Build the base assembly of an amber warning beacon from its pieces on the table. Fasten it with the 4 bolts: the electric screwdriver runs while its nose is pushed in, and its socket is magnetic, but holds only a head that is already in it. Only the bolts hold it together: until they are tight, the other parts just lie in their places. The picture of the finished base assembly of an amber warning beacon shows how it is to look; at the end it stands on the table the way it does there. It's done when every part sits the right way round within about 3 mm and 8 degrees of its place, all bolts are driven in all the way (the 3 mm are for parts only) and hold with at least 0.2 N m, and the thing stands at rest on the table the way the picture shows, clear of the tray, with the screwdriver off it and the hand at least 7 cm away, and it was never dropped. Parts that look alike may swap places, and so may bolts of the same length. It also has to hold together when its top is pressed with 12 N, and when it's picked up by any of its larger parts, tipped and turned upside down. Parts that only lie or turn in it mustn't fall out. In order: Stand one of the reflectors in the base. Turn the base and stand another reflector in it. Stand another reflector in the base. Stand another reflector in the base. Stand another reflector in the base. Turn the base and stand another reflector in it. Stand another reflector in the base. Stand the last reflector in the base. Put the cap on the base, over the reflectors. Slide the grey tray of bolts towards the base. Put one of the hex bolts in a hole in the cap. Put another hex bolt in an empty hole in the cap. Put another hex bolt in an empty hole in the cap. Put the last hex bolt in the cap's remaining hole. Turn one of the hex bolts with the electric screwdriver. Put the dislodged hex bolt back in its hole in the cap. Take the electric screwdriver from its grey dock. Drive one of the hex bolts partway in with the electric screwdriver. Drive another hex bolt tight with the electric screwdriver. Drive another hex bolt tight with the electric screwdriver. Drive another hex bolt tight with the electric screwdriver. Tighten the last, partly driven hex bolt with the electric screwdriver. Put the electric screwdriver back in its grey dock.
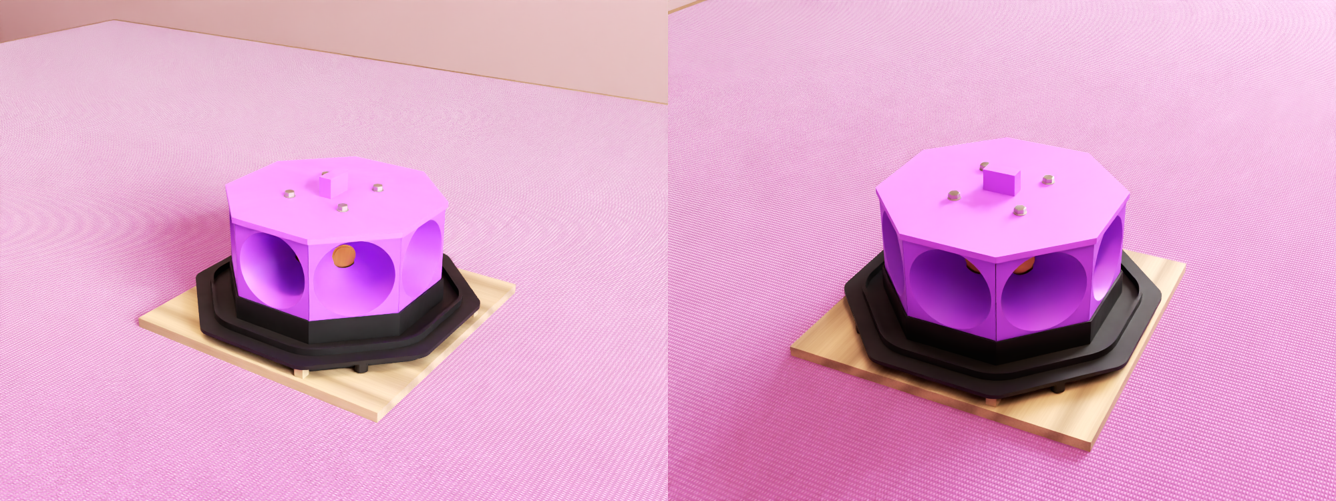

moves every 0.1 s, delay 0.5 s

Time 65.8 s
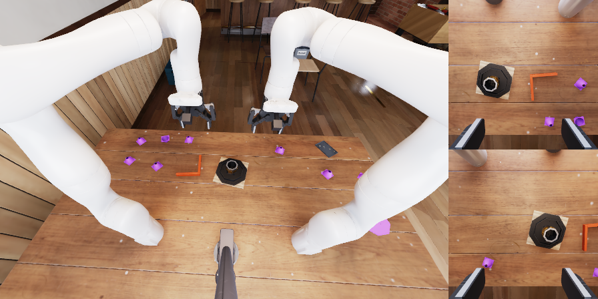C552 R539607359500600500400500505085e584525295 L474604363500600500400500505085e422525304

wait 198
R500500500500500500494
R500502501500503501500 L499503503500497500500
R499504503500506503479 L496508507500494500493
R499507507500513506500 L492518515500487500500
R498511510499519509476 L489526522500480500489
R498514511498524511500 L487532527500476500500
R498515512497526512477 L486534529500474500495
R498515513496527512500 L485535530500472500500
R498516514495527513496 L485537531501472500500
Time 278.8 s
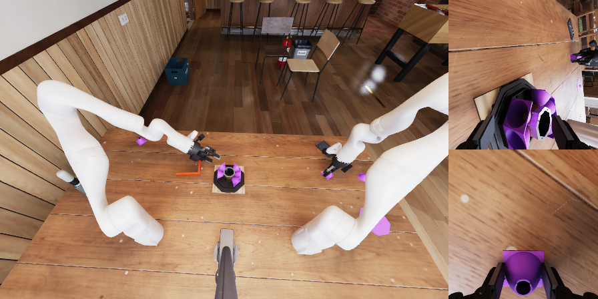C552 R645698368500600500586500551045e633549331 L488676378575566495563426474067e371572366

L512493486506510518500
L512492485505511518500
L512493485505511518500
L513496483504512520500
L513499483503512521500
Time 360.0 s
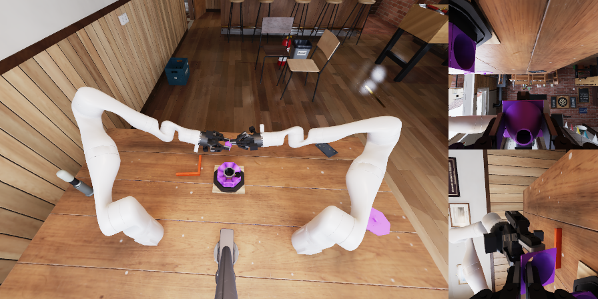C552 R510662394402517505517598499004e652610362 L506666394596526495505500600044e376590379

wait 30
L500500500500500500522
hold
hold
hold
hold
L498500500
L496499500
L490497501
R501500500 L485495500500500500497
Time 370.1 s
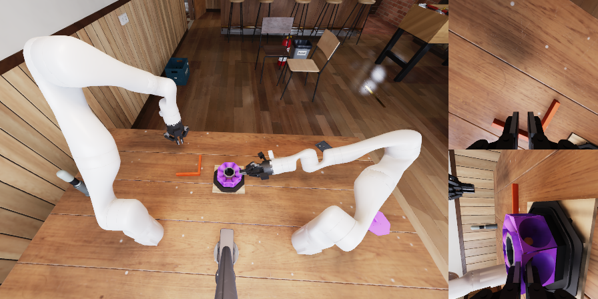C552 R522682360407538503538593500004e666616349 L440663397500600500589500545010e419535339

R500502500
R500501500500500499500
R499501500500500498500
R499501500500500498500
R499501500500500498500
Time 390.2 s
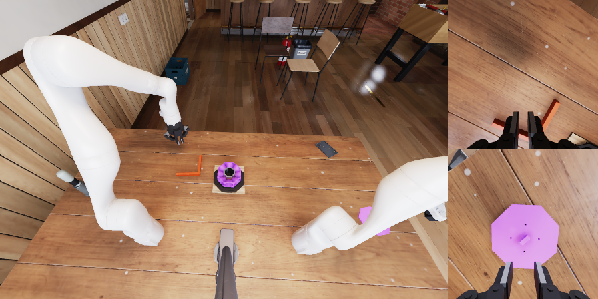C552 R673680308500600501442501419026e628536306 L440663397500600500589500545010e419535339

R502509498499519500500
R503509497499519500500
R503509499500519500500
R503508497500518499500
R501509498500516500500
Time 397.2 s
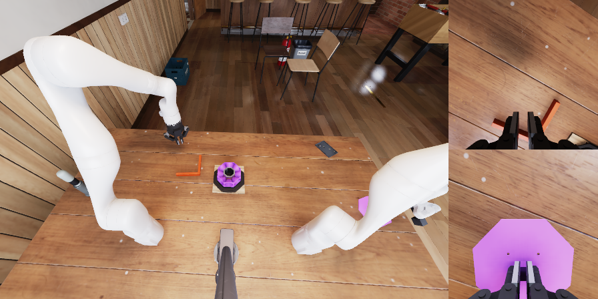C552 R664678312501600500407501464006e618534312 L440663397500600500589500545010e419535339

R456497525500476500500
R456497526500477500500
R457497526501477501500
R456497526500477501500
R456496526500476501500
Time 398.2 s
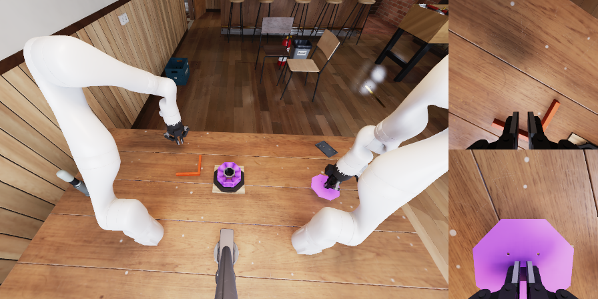C552 R618674340500600500466500406006e593527307 L440663397500600500589500545010e419535339

R451497508500477500500
R450497506500477501500
R449496504500477501500
R449496504500477501500
R450497504500477501500
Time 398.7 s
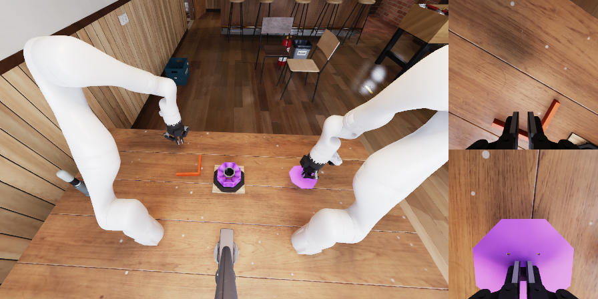C552 R595672351500600500509500400006e587527308 L440663397500600500589500545010e419535339

R450497505500477501500
R449497505500476500500
R449497506500476500500
R450497505500477501500
R450497504500477501500e486507517
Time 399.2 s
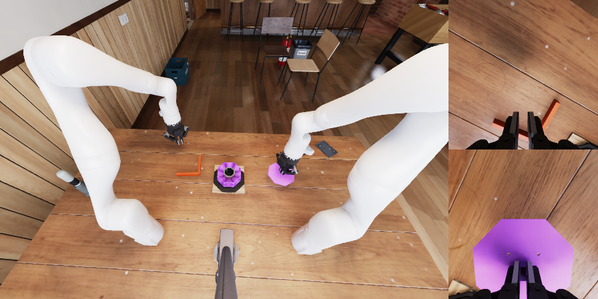C552 R568670355500600500550500413006e581527309 L440663397500600500589500545010e419535339

R449496504500477501500
R449496504500477500500
R450497504500477500500
R453499504500478500500
R459501504501481501500
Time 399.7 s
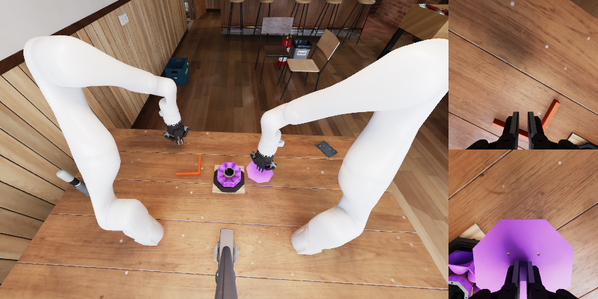C552 R541669358499600500582500442006e573530316 L440663397500600500589500545010e419535339

R470507503500486501500
R482513501500491501500
R493516501
R497515500
R500511501
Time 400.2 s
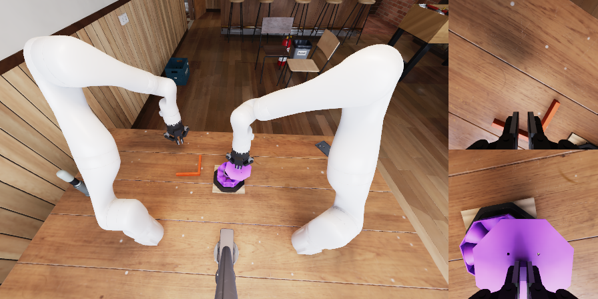C552 R515667360500600499598500481006e563535325 L440663397500600500589500545010e419535339

R501507500
hold
hold
hold
hold
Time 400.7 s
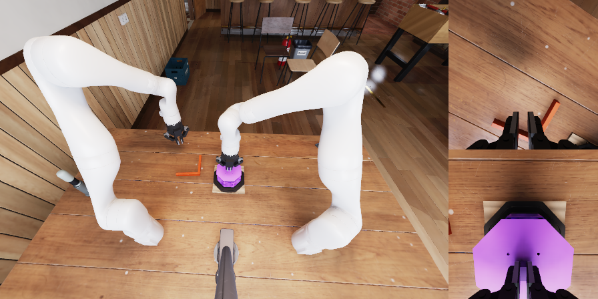C552 R506673361499600499600501496006e556540331 L440663397500600500589500545010e419535339

R500500500500500499500
hold
R500500500
hold
hold
hold
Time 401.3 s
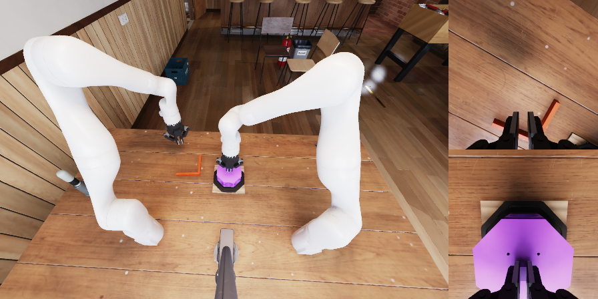C552 R506675361499600499600501496006e556541332 L440663397500600500589500545010e419535339

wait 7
R500501500502500501500
R501502500503500501500
hold
R500501500
R500502500
R500503500
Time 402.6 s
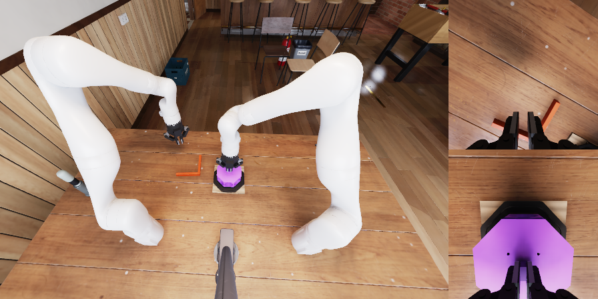C552 R506675361499600500600501496006e555541332 L440663397500600500589500545010e419535339

R500503500
R500502500
R500502500
R500502500
R500503500
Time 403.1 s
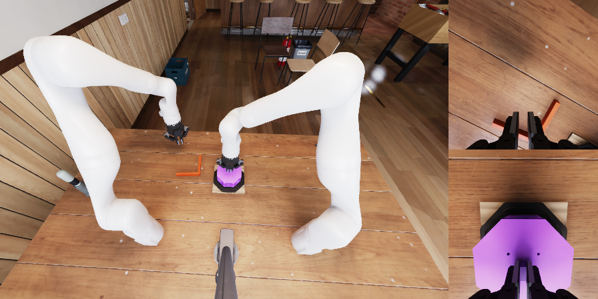C552 R507676361499600502600501496006e555540331 L440663397500600500589500545010e419535339

R500502500
hold
hold
hold
hold
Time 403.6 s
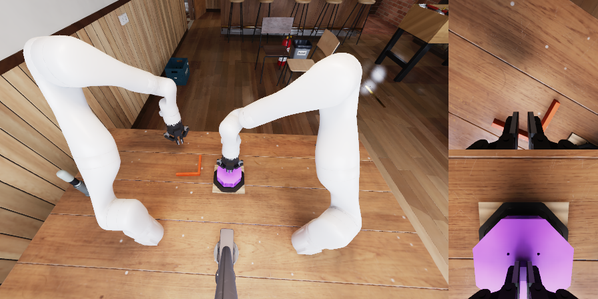C552 R507677361499600502600501496006e554541331 L440663397500600500589500545010e419535339

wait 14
R500499501499500500500
R500498502498500499500
R500497502
R499497501
R500497500 Le496501501
hold
R500500500
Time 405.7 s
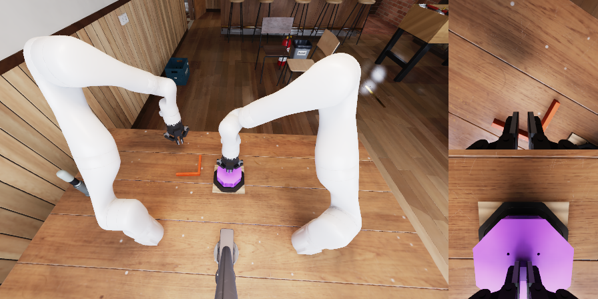C552 R507677361499600501600501496006e554541332 L440663397500600500589500545010e419535339

R500502501
hold
R500502500
R500502499
R500503499
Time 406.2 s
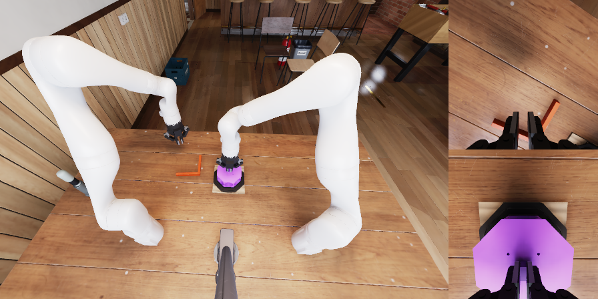C552 R507676361500600500600500496006e555541332 L440663397500600500589500545010e418535339

R500503500
hold
hold
hold
hold
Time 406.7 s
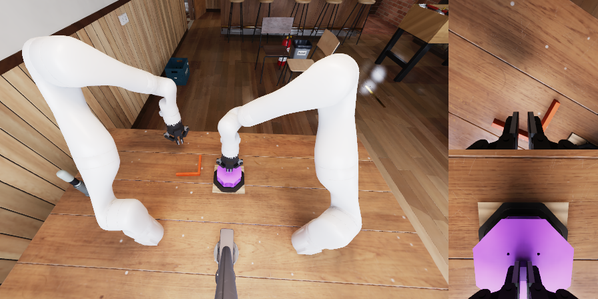C552 R506677361500600500600500496006e554542333 L440663397500600500589500545010e418535339

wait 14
R501500499500500500500
R501499498502500501500
R501497497502500502500
R501496498501500501500
R500496500
R499497500
R499499500
hold
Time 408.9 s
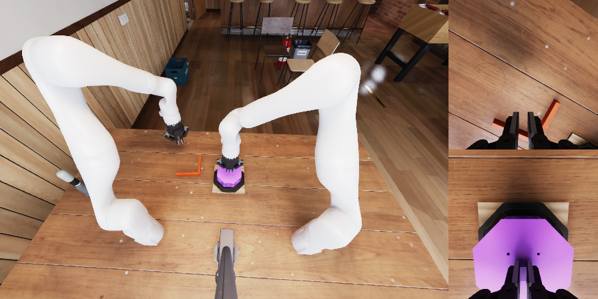C552 R507677361499600502600501496006e554541332 L440663397500600500589500545010e418535339

R500502500
R500503500
R500503500
R500502500
R500503500
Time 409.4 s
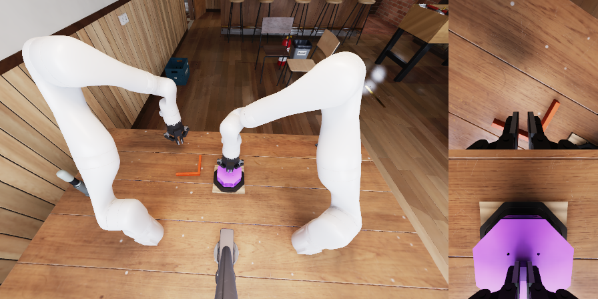C552 R507676360498600502600502496006e555540330 L440663397500600500589500545010e418535339

R500503500
R500503500
hold
hold
hold
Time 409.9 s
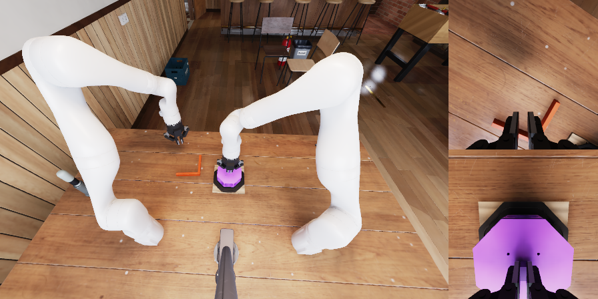C552 R507677360498600502600502496006e555541331 L440663397500600500589500545010e418535339

hold
hold
hold
hold
hold
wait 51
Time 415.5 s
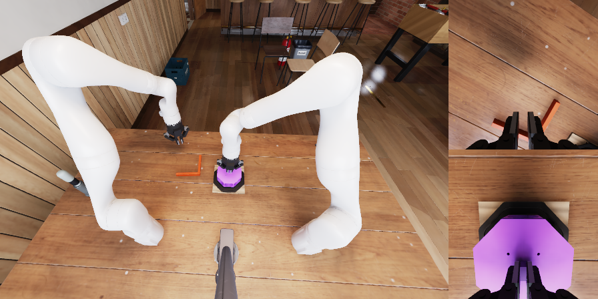C552 R507678361498600502600502496006e555541331 L440663397500600500589500545010e418535339

hold
hold
hold
R501503500501500500514
R501503500501500500513
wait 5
R500499499
R500496499
R500489500
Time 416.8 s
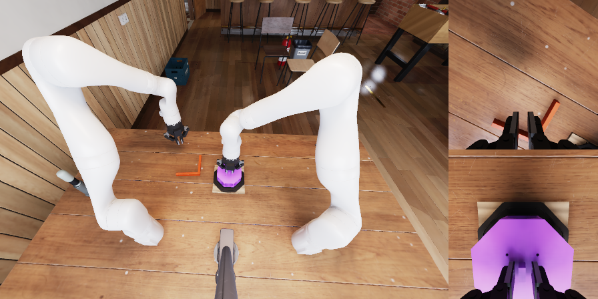C552 R507678361498600502600502496020e554541331 L440663397500600500589500545010e418535339

R501482501500500500506
R506478502
R514480503500499500523
R526486508500497500500
R537495511499496500522
R545501514499496500500e529496503
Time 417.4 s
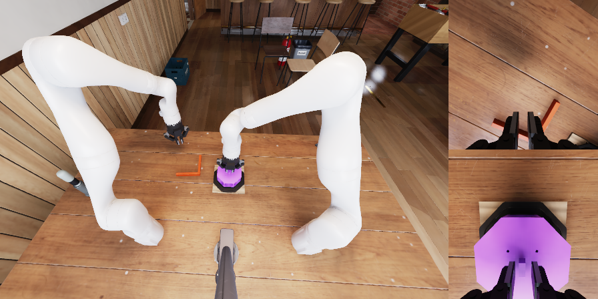C552 R507675360498600503600502496020e555540330 L440663397500600500589500545010e418535339

R548503514499496500522
R549504514500496500500
R549504515500496499505
R549503515500495499500
R549503515500495500500
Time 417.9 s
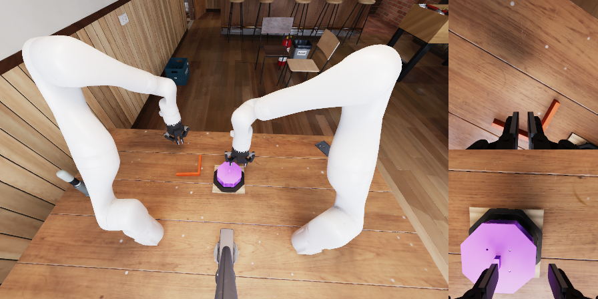C552 R520668364498600502600502500066e565535326 L440663397500600500589500545010e418535339

R549504514500496500500
R549505514500496499500
R549505515500496499500
R549505515499496500500
R549505515499496500500
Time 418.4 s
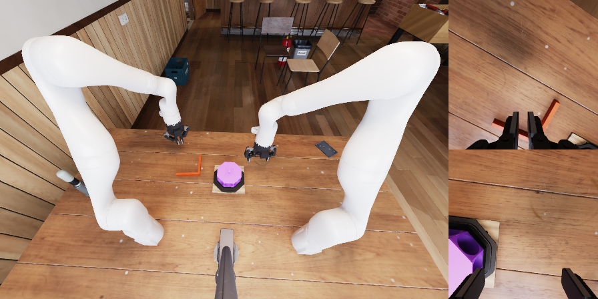C552 R545670372498600502600501509085e579534327 L440663397500600500589500545010e418535339

R549505514500495500500
R548504514500495500500
R548503515500496499500
R548503514500496499500e527508505
R549504514500496499500
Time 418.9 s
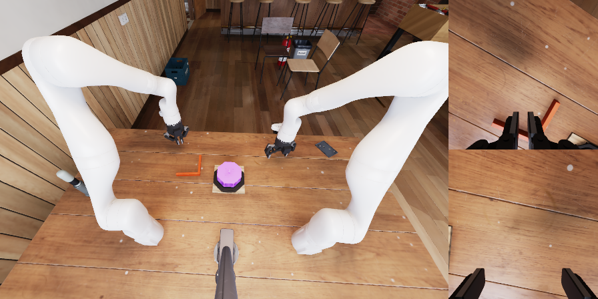C552 R571672379498600501599502516085e591534328 L440663397500600500589500545010e418535339

R548504514500496500500
R547504514500496500500
R549504514500496500500
R549504515500495500500
R549504515500495499500
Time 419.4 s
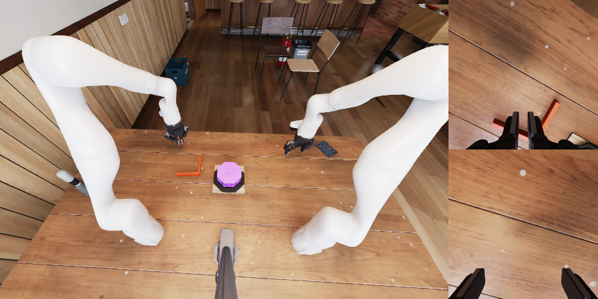C552 R597674387499600501597501525085e605538331 L440663397500600500589500545010e418535339

R549504515500496499500
R549504515500496500500
R550504515500496500500
R548504516500495499500
R547505515500496499500
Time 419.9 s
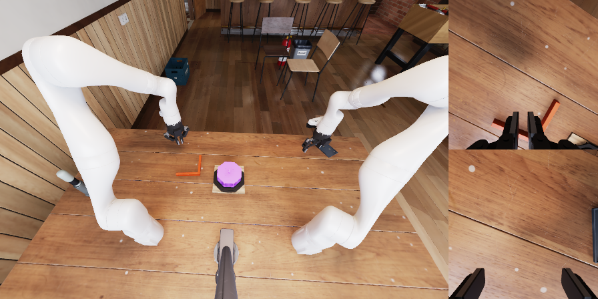C552 R623676394499600501594501533085e620544334 L440663397500600500589500545010e418535339

R545505514500496500500
R539504512500497500500
R527502509500498499500
R515501505500498499500
R507501502
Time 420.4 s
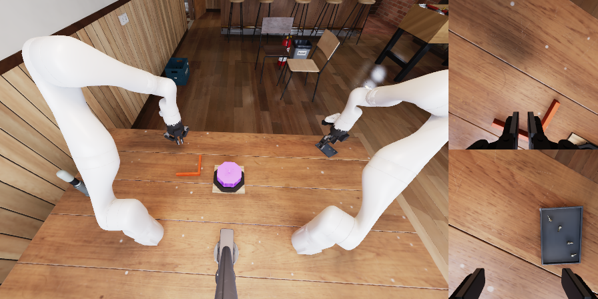C552 R648678402499600500591501541085e633553337 L440663397500600500589500545010e418535339

hold
hold
hold
hold
hold
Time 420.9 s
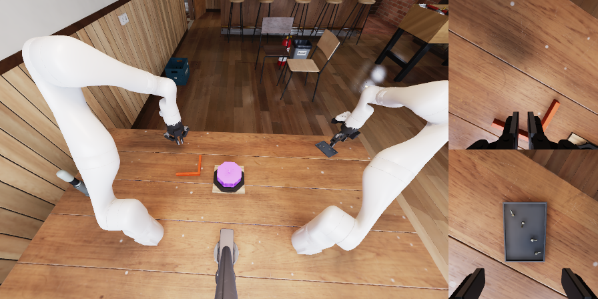C552 R664680407499600500589501546085e642562341 L440663397500600500589500545010e418535339

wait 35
R499502501
R499505502
R497512505
R497518508
R494523510
R495523510
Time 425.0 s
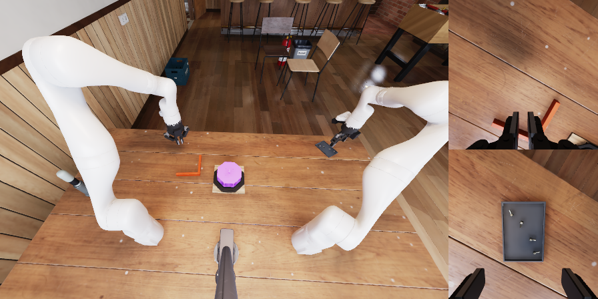C552 R664680407500600500589500545085e642562341 L440663397500600500589500545010e418535339

R495522508
R497519507e504513508
R498516504
R500513502
R500511500
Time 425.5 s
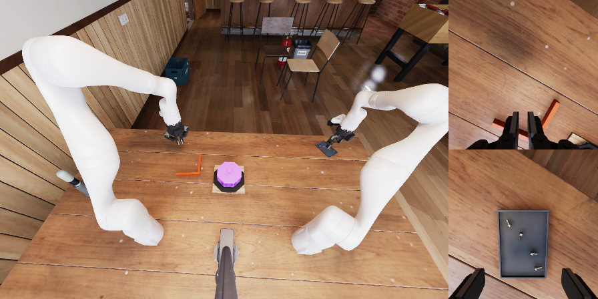C552 R662688410499600500589501546085e643567345 L440663397500600500589500545010e418535339

R499509500
R500506500
R500504500
hold
hold
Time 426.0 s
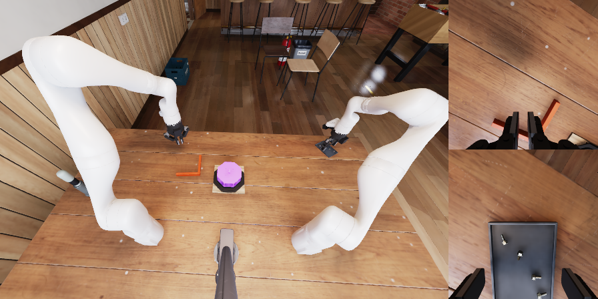C552 R661697413500600500589501545085e644573349 L440663397500600500589500545010e418535339

R500500500500500500460
R500500500500500500460
R500500500500500500460
hold
R500500499500500500490
R500500500500500500490
R500500499500500500490
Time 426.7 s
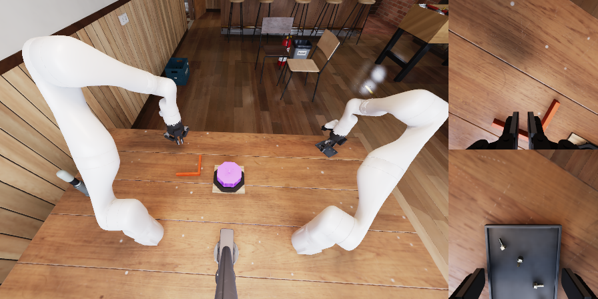C552 R661700413500600500589500545085e645574350 L440663397500600500589500545010e418535339

hold
hold
hold
hold
hold
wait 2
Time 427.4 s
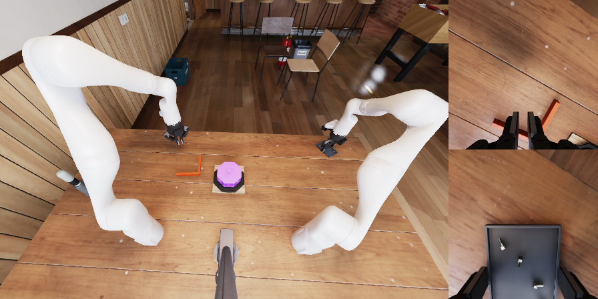C552 R661699413500600500589500545077e645574350 L440663397500600500589500545010e418535339

hold
hold
hold
hold
hold
hold
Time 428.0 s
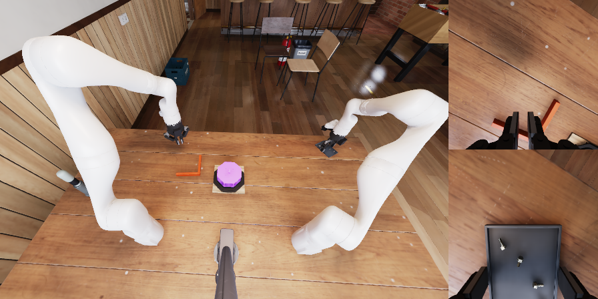C552 R661699413500600500589500545077e645574350 L440663397500600500589500545010e418535339

R499500500
R498500500
R495500500
R491500500
R485500500
R478500501
R472499501
R467499502
R461498503
R458498504
R456498504
R451498503
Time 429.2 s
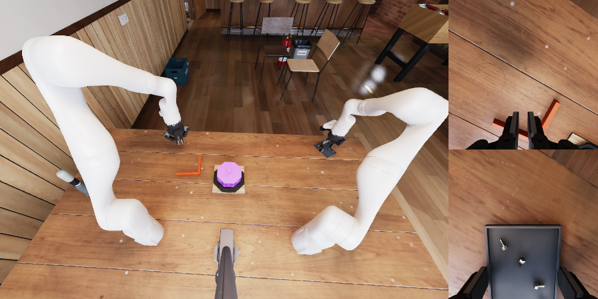C552 R657700412500600500590500544077e643573350 L440663397500600500589500545010e418535339

R453497503
R450497502
R450497503
R454497503
R454497504
